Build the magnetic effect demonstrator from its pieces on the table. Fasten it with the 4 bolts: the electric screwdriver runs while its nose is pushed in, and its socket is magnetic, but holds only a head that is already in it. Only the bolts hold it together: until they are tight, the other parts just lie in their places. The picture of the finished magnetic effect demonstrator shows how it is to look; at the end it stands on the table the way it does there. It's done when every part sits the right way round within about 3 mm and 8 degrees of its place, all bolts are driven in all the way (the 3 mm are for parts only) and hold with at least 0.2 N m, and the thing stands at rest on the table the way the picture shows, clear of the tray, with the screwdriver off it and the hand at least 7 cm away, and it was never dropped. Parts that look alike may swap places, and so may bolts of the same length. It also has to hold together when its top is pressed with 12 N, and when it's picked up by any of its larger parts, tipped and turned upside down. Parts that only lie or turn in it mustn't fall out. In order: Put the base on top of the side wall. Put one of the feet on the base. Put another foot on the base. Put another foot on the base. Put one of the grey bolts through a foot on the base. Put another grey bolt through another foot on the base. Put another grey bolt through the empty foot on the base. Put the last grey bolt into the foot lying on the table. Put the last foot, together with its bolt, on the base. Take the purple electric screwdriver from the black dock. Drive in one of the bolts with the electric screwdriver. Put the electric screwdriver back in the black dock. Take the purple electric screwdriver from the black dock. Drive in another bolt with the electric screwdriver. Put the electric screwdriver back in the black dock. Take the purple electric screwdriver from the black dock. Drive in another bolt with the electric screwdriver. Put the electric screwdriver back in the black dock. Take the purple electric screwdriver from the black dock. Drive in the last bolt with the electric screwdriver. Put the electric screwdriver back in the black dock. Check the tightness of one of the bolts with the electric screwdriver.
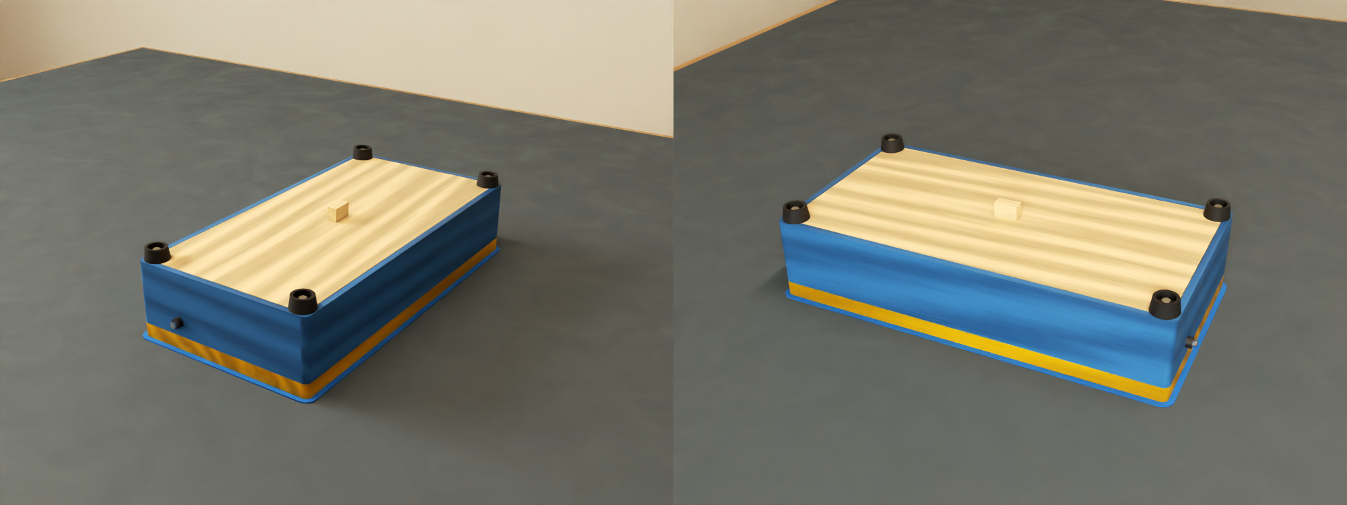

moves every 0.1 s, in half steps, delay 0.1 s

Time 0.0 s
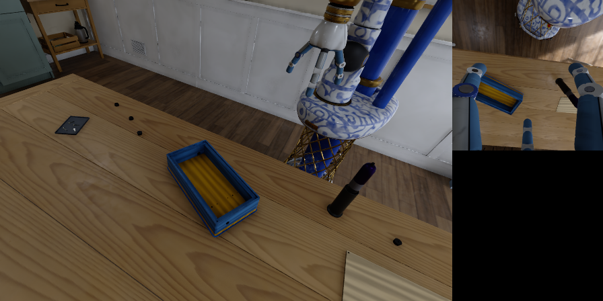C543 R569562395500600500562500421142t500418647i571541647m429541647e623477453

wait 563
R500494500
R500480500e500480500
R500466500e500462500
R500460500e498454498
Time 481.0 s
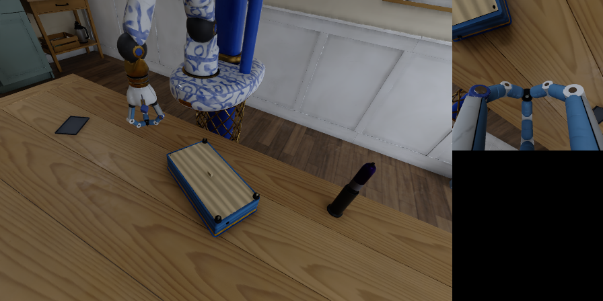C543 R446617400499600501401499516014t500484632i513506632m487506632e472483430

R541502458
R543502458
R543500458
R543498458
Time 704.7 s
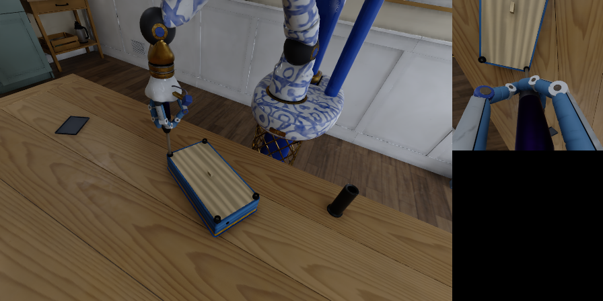C543 R467597377499600496405497467024t500482644i511484635m508520637e529487403

R495524506t500522490i480511495m501475493
Rt500522489m503474492
hold
Ri480511493
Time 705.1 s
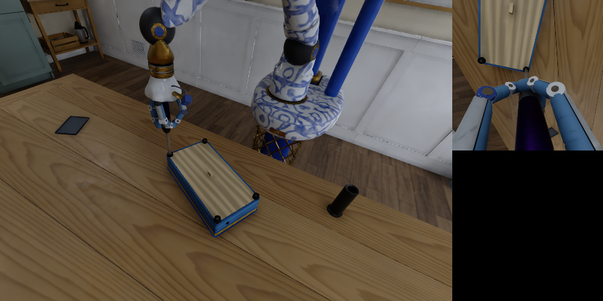C543 R467597377499600496405498468023t500482646i511484637m507521638e529488403

R496526504
hold
hold
hold
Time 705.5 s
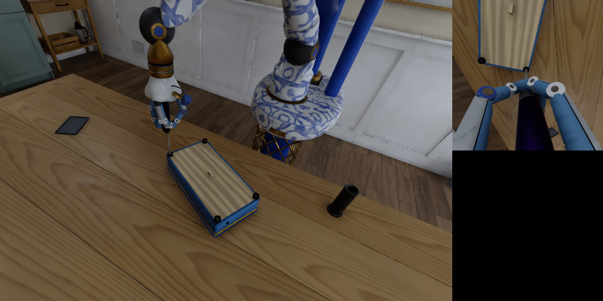C543 R467597377499600496405498469023t500483645i511484637m507521638e529488403

R495524506
hold
hold
R496524504
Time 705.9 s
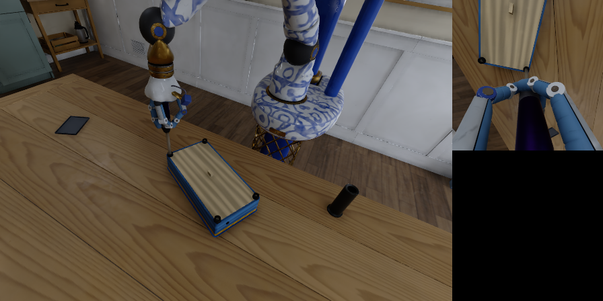C543 R467597377499600496405498469023t500483645i511484637m507521638e529488403

hold
hold
Re490506499
hold
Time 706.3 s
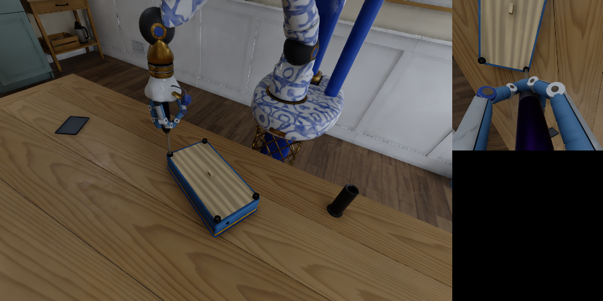C543 R467597377499600496405498469023t500483645i511484637m507521638e529487404

hold
hold
hold
hold
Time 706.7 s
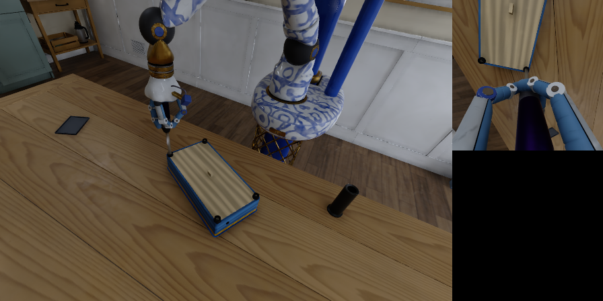C543 R467597377499600496405498469023t500483645i511484637m507521638e528487404

hold
hold
hold
hold
